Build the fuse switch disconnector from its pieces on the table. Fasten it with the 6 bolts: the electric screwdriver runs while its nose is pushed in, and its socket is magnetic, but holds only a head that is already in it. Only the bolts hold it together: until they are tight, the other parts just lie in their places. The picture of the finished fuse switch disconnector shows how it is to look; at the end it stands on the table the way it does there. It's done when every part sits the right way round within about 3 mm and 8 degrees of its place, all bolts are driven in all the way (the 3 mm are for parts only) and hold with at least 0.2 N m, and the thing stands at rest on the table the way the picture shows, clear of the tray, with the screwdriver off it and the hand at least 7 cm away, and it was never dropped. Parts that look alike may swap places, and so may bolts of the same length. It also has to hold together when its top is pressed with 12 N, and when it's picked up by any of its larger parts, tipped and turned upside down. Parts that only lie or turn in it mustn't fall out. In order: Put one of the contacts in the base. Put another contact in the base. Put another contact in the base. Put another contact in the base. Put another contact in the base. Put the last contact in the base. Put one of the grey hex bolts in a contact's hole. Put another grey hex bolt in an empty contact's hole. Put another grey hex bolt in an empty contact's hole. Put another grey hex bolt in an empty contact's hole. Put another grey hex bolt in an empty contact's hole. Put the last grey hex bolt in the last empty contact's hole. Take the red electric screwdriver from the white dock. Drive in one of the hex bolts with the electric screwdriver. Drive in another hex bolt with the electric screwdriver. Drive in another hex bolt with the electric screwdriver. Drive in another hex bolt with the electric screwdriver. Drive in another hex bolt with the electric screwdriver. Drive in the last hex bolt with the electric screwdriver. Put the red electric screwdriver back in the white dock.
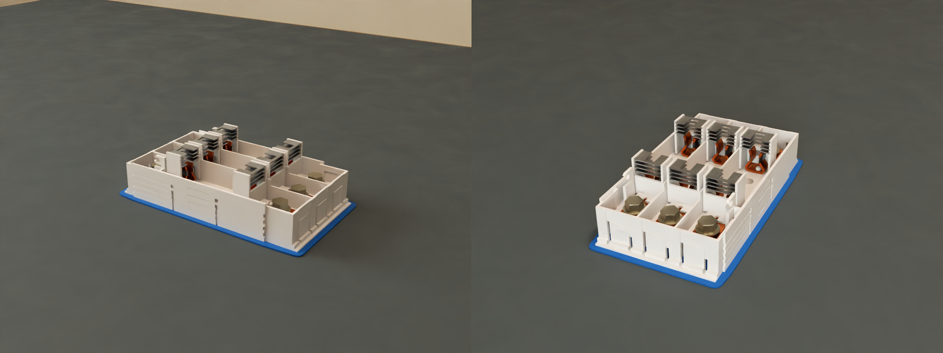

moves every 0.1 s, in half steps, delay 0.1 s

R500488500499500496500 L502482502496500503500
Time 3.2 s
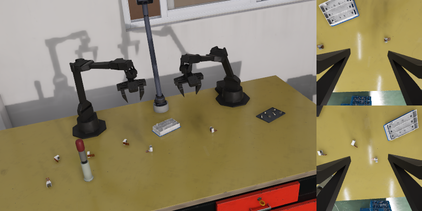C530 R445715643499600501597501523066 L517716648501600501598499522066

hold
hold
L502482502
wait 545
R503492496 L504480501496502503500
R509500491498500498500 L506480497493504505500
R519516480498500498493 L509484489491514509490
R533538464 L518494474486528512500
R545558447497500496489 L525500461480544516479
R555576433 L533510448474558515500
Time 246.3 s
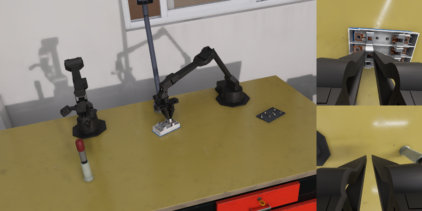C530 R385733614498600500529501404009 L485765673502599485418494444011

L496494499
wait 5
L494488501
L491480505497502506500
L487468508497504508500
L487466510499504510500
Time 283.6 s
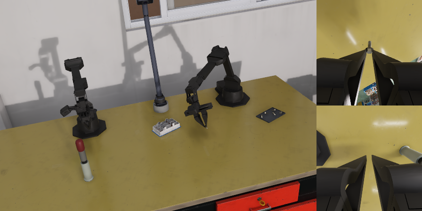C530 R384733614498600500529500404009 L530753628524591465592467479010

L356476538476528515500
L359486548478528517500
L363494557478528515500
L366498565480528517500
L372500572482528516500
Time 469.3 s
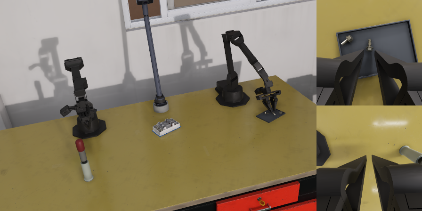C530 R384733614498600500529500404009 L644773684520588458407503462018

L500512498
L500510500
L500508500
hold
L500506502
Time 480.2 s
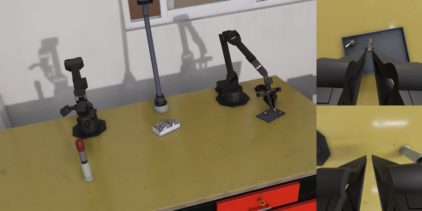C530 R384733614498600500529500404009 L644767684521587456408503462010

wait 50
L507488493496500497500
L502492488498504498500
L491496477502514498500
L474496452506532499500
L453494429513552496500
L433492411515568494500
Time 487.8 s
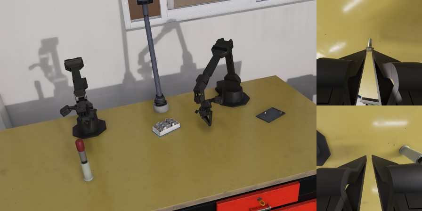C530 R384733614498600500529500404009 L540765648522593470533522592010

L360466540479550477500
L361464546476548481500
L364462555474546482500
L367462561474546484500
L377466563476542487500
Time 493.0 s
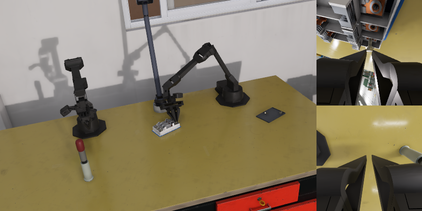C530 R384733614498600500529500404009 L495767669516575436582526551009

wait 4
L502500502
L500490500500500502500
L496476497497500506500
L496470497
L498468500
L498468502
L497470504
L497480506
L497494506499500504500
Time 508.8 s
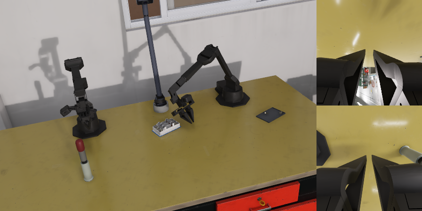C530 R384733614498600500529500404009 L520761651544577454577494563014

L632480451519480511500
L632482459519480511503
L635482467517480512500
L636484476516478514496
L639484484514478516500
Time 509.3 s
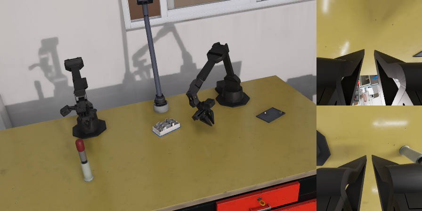C530 R384733614498600500529500404009 L548762643546585473568485571016

L638484492514478518500
L639486502512478520500
L638486510512478520500
L639488520509476521500
L638488528507476521503
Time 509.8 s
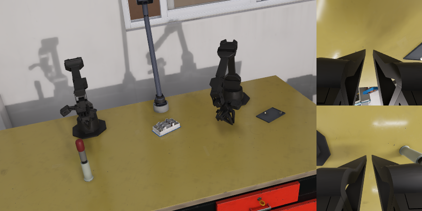C530 R384733614498600500529500404009 L577763643540591492559481578013

L634490538503474523500
L631490545501474524500
L628490555499474524496
L625490563495474524500
L620490572493472523500
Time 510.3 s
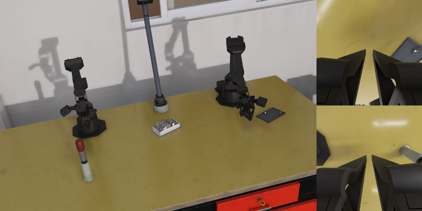C530 R384733614498600500529500404009 L605765652526597504548484586012

L612492581489470523500
L607494591487468522500
L600496596483466520500
L588496596482466516503
L571496590480468512500
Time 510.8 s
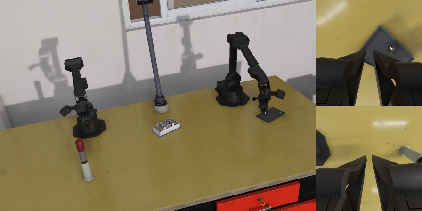C530 R384733614498600500529500404009 L627766670509600503531494595012

L549494571483476508500
L530492546485484504496
L515492522
hold
hold
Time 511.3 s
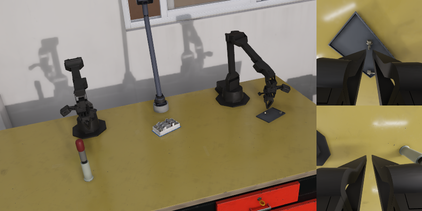C530 R384733614498600500529500404009 L636766682504600496518503598011

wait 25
L504492497496498497500
L502500498498498500500
L502508498
L502516498
L500526500500500500500
L500532498
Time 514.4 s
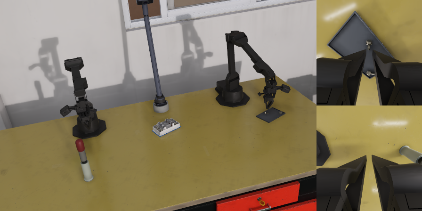C530 R384733614498600500529500404009 L636768682503600496517503598011

L500534498
L500530498
L500524498
L500518498
L500514498
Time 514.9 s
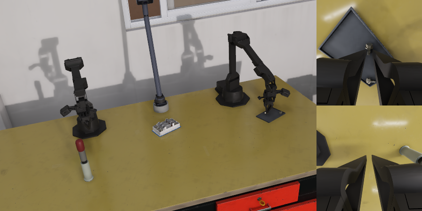C530 R384733614498600500529500404009 L636774682503600496517503598011

L498512498
hold
L498504500
L500502500
hold
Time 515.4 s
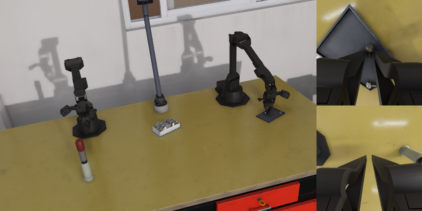C530 R384733614498600500529500404009 L636776682503600496517503598011

hold
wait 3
L500500500500502500489
hold
hold
hold
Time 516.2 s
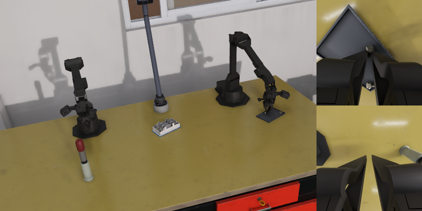C530 R384733614498600500529500404009 L636776682503600496518503598004

L503494496498500500500
L507484493496498497500
L509472491494498497500
L509460491
L511448489
L509444491
L509448491
L507458491
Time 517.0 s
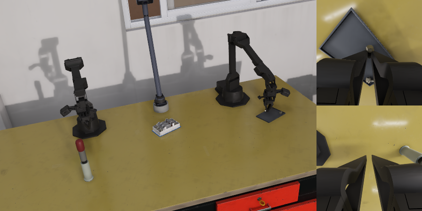C530 R384733614498600500529500404009 L636772683503600496517503598004

hold
L507476491
hold
hold
hold
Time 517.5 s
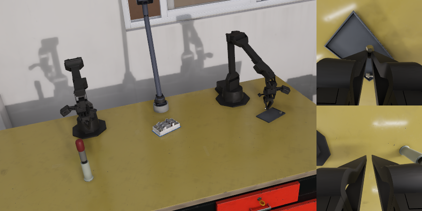C530 R384733614498600500529500404009 L636769683503600496517503598004

hold
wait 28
L511490491497496496500
L517496496496490497500
L528500500496476497500
L540506503496464497500
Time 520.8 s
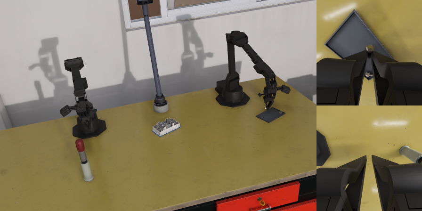C530 R384733614498600500529500404009 L636768683503600496514503599004

L540504503496462497500
L534502498496472497500
L525496495496484497500
hold
hold
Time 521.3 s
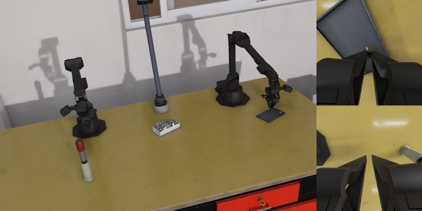C530 R384733614498600500529500404009 L641771685503600497494503600004

hold
L509492491
hold
L507496495
L502502498498498500500
L500508498
L498514500500500500500
L498520498
L498522498
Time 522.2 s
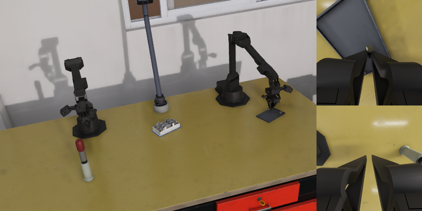C530 R384733614498600500529500404009 L641772685503600496494504600004

L498520498498500500500
L498516498
L498512498
L500508498
L500506498
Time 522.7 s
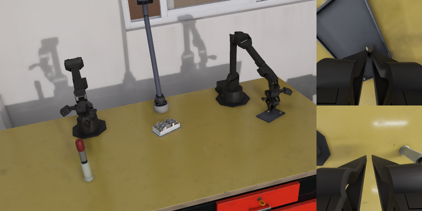C530 R384733614498600500529500404009 L641775684503600496494504600004

hold
hold
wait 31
L500500498500500500514
L500500498500500500506
hold
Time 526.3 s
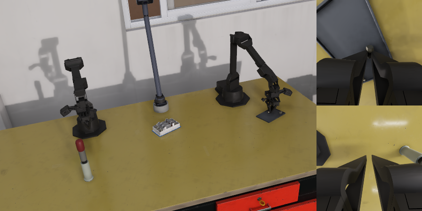C530 R384733614498600500529500404009 L641776684503600496494505600008

L504494499498500498500
L507484495497500496500
L509470493
L509456491
L507442491497508494504
L503434490499518492500
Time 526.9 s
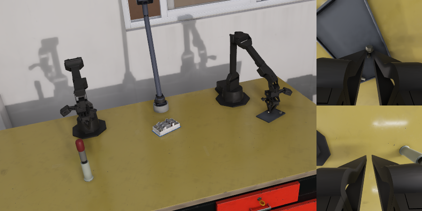C530 R384733614498600500529500404009 L641775684503600496494504600010

L495438495503538490500
L486452502509556491500
L481462504513568490500
L483468504516574488504
L485472504516578486500
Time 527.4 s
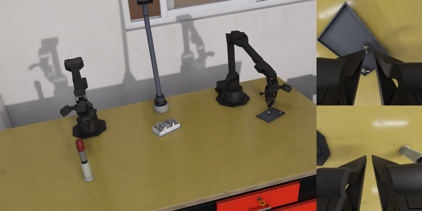C530 R384733614498600500529500404009 L638767686506600501521498598014

L487474506518580486500
L487480508518580486500
L487486508520580488500
L487490506520578488500
L489492505522578489500
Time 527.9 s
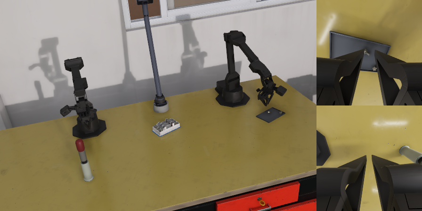C530 R384733614498600500529500404009 L635764687516598509570483569018

L489492505522578489500
L492492503524580489500
L492492503524580489500
L492492501524578489500
L492492499524578489500
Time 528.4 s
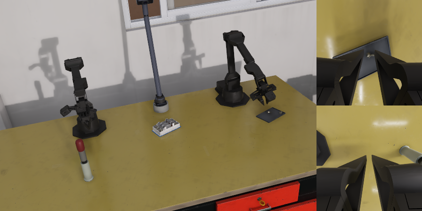C530 R384733614498600500529500404009 L633764688528595513594470517018

L494490497526578489500
L495490495526578489500
L495490491526578489500
L493494491526576489500
L493500491530576488500
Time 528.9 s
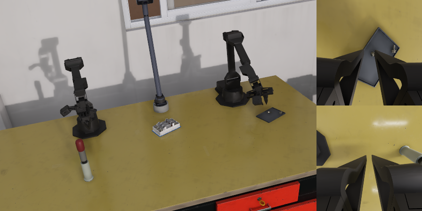C530 R384733614498600500529500404009 L631764687540591512585468459018

L493506489530576488500
L493510489532578488500
L493516489532578488500
L492516487532576486500
L490516487532572486500
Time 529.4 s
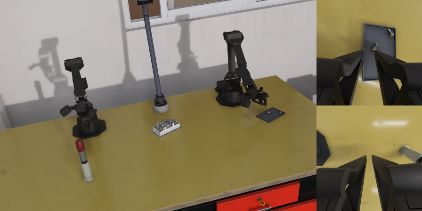C530 R384733614498600500529500404009 L629765686552585507547478415018

L490512487530564488500
L491510489523552491500
L495506491515534494500
L497504496507520495500
hold
